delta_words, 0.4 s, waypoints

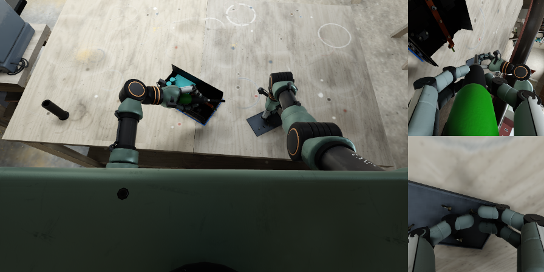R 306 824 429, 14 99 -2, 67 -8 73, 5, tips 0 -11 129, 12 11 131, -12 10 131. L -30 643 397, 79 55 27, 48 -83 28, 20, tips 0 19 145, 12 -17 146, -12 -19 146. Base. Camera 830, 0 93 36, 100 0 0

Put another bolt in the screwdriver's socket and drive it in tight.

R down 5 near 1 tipaway 0 open 1t500500500i500500500m500500500 L up 1 close 15t500469484i500526488m500527487 B500500500
